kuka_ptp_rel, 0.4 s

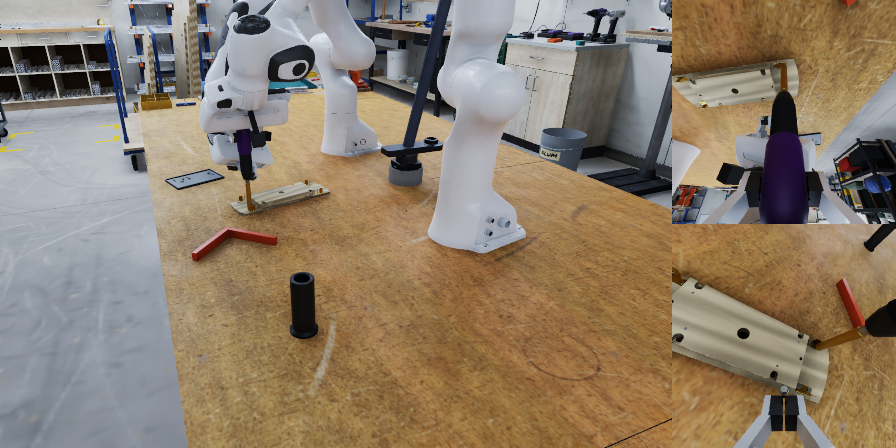R joints 24 24 7 134 85 39 4, 453 -39 67, -13 69 -71, 80 50 34, 2. L joints 13 2 20 141 47 27 -92, 481 62 203, 4 -45 -89, 100 8 0, 34. Camera 692 1173 509, -33 -84 -44, -93 37 0

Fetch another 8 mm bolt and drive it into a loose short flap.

R: PTP_REL {A1 -0.95, A2 4.27, A3 3.73, A4 -1.21, A5 11.23, A6 5.03, A7 13.84}
R: GRIP(0.0)
L: PTP_REL {A1 -0.01, A2 0.01, A3 0.00, A4 0.08, A5 0.12, A6 -0.05, A7 -0.14}
L: GRIP(0.1)
